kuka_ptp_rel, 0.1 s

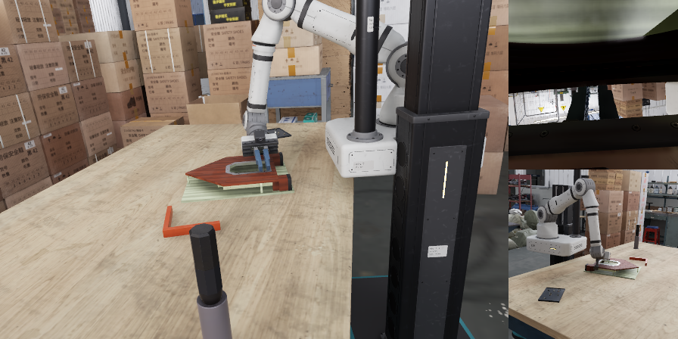R joints -69 57 111 58 73 11, 25 415 59, -91 -12 -40, 13 -99 -1, 11. Torso joints 503. Base. Camera -1004 390 427, 94 5 -34, 2 -100 -8

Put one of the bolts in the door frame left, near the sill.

PTP_REL {A1 -0.17, A2 -0.53, A3 0.29, A4 -0.15, A5 -0.08, A6 -0.50}
GRIP(14.2)
